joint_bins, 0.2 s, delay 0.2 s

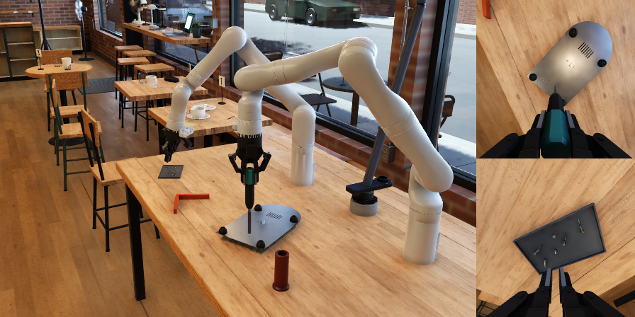R joints -37 43 0 92 9 29 158, 520 -701 830, 17 -22 -96, 79 62 0, 10. L joints 18 38 -34 72 21 76 58, 492 20 996, -1 1 -100, -95 32 1, 27. Camera 1146 1254 1576, -42 -84 -35, -90 44 0

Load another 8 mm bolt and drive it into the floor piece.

128 128 128 128 128 128 128 30 128 128 128 128 128 128 128 52
